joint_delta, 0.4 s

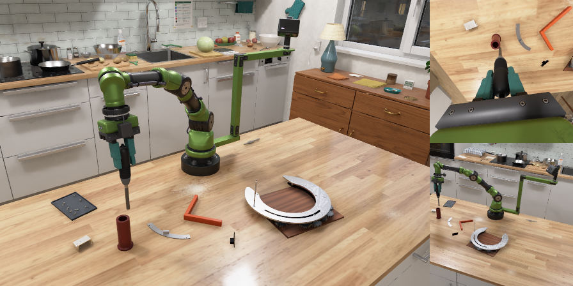R joints 55 42 -18 40 -19 118 -108, 286 -462 290, 16 1 -99, -6 100 0, 30. Camera 1101 -796 747, -71 56 -42, 61 79 3

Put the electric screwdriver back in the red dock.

R509515505561558389556470
